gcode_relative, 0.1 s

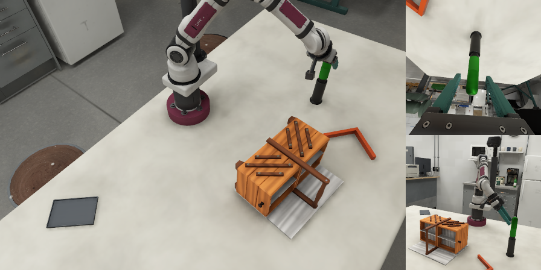R 377 314 208, -2 66 -75, -100 -4 -1, 60. Camera 645 -603 921, -44 45 -78, 77 64 -6

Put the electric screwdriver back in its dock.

G91 G1 X0.4 Y-3.8 Z9.2
